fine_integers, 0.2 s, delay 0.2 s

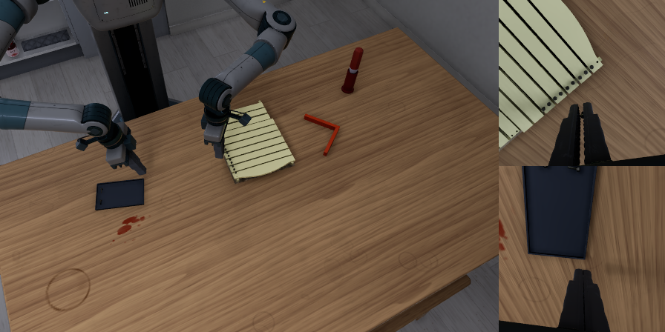R 577 -153 59, 8 25 -97, -93 36 2, 0. L 649 85 95, -1 0 -100, 78 -63 -1, 6. Base. Camera 1363 -198 1133, -50 27 -82, 46 89 2
57703,-15324,5927,-16564,24115,2368,0,64854,8528,9470,-28297,-13496,91,616,0,0,0

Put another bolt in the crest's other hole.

59123,-26907,5147,-19079,28135,-3018,457,71241,13715,7736,-30089,-8990,90,372,-2,3,0
